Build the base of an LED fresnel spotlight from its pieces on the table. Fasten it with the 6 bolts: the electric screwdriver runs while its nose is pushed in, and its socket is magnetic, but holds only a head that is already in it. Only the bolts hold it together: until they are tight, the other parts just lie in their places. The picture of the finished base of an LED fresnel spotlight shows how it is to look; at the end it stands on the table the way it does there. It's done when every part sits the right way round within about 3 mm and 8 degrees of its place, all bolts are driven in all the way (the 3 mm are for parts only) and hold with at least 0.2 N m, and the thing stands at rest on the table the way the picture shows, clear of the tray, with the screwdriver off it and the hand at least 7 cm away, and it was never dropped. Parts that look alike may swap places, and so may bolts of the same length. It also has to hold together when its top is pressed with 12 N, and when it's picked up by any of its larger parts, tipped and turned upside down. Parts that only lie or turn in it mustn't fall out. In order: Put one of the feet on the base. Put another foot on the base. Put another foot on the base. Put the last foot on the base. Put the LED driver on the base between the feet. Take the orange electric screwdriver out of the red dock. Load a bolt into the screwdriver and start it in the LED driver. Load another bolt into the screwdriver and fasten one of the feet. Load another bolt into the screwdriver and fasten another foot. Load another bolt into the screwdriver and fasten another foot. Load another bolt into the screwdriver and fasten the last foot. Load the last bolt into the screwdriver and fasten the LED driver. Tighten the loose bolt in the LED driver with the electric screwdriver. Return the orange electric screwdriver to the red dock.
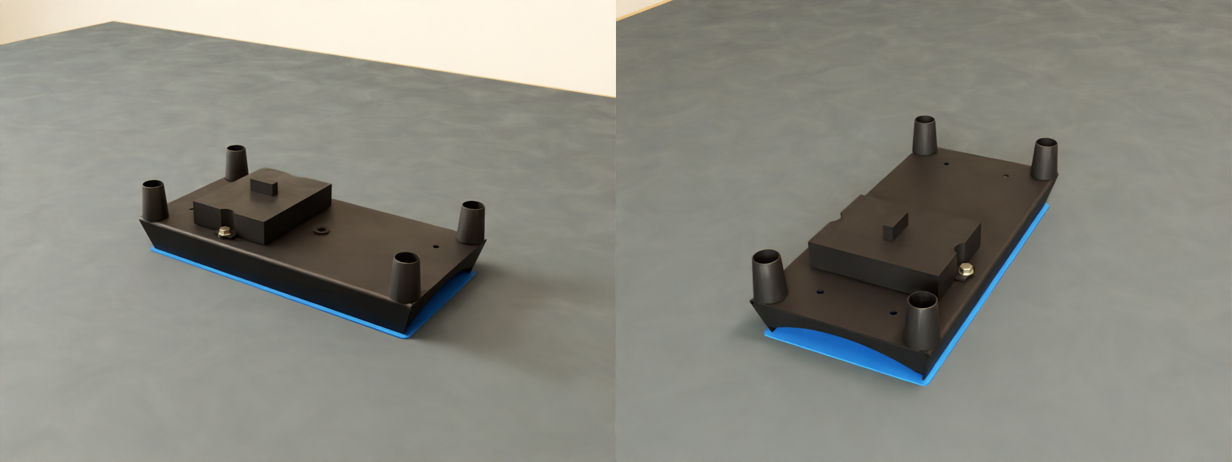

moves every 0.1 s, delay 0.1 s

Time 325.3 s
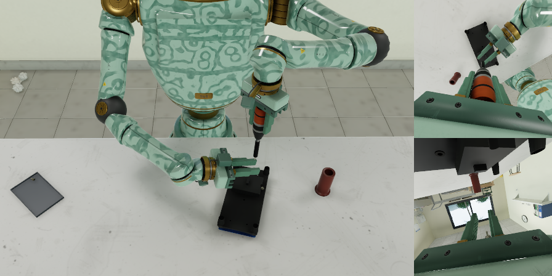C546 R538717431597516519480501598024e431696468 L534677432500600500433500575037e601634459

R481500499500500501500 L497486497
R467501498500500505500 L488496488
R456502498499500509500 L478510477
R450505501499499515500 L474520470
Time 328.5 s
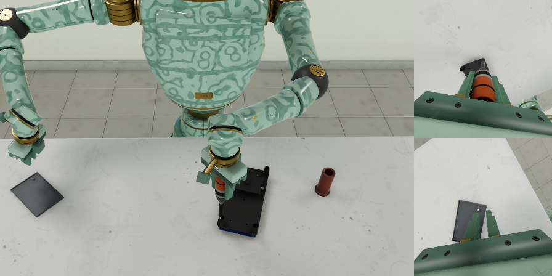C546 R364731448473595514532495595016e363647504 L510705402500600500433500574037e566654448

R477524503498503504503
R489521501499501502495
R497516500
R501508500
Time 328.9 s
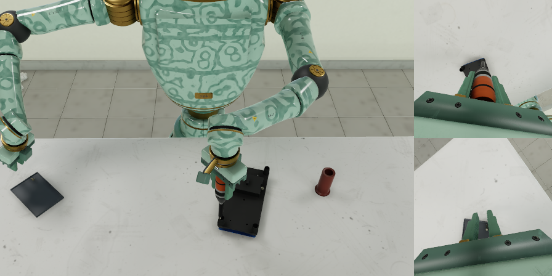C546 R353740449468594514537498593014e363649503 L510705402500600500433500574037e566654448

hold
hold
hold
hold
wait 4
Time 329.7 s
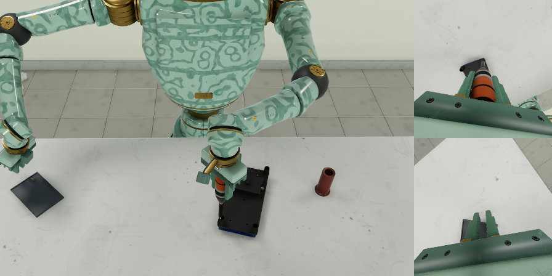C546 R353742449468594514537499593014e364650502 L510705402500600500433500574037e566654448

hold
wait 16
R501500500 L500499502
R506503498 L502504504
R512506496500500500503 L503508505
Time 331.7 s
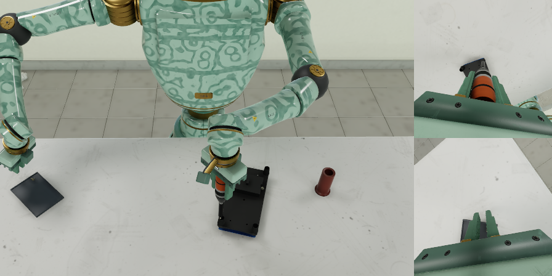C546 R353742449468594514537499593014e364650502 L510705402500600500433500574037e566654448

R516509495 L502510503
R516511495500500500496e504503487 L500509501
R509511496 L499507501
R504509497 L500504501
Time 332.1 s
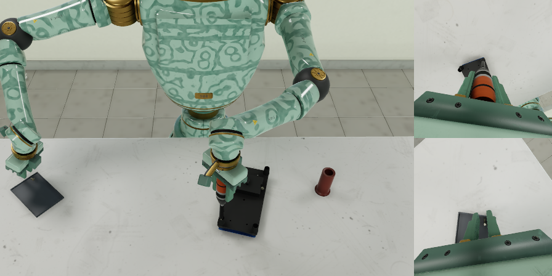C546 R359746447468594514537498593013e365652497 L511710403500600500433500574037e567657448

R501508500
R501506501 L500500501
R501503500
hold
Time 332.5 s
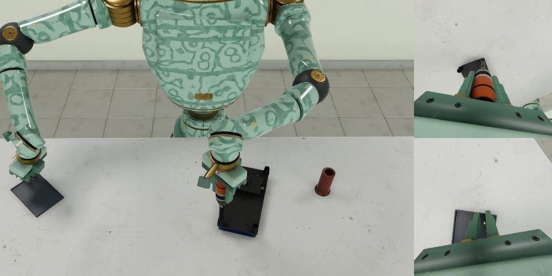C546 R360750446468594514537499593013e366653495 L511711403500600500433500574037e567658448

R500502500499500500487
hold
hold
R499501500
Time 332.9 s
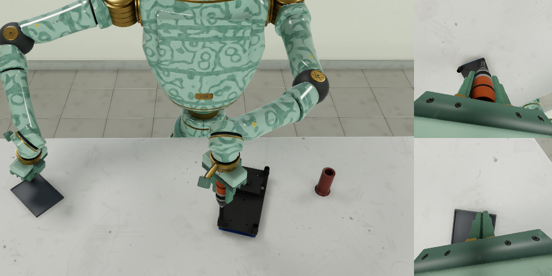C546 R360750446468594514537499593003e367654495 L511711403500600500433500574037e567658448

hold
hold
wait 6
L500501500
L500504500
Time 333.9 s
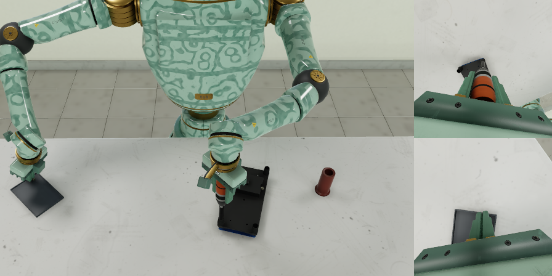C546 R360750446468594513537499593003e366654495 L511711403500600500433500574037e567658448

L500505500
L500505500
L500505501
L500505501
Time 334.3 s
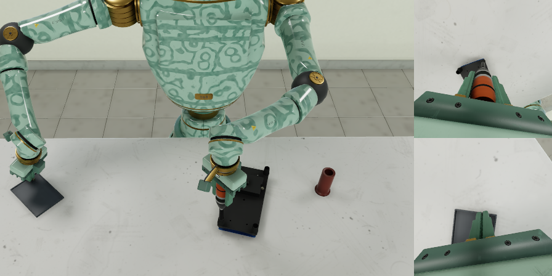C546 R360750446468594513537499593003e366654495 L511714403500600500433500574037e567660449

L500506500
L500507500
hold
hold
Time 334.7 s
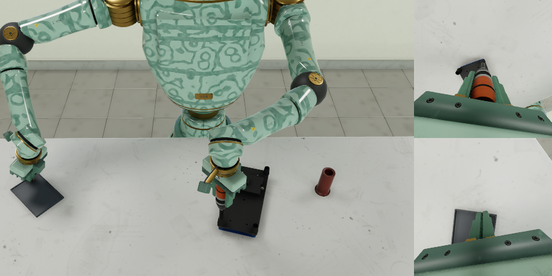C546 R360750446468594513537499593003e366654495 L511715403500600500433500574037e567660449

L500505501
hold
L500506500
hold
